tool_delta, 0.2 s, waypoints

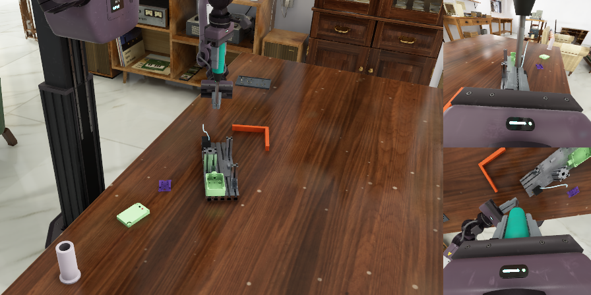R 14 577 1387, 0 100 0, -43 0 -90, 36. L 14 732 1397, -1 12 -99, -100 0 1, 2. Base. Camera 873, 2 54 84, 100 -4 0

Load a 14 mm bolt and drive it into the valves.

R501500501500502500490 L501501501500501500498 B500500500
